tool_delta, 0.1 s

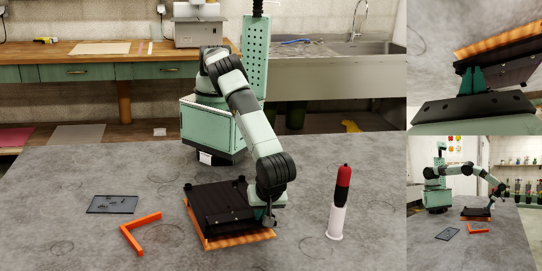R 158 634 904, -4 88 48, -100 0 -9, 6. Camera 712, 0 40 92, 100 0 0

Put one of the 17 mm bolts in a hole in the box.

R501499503499500501494
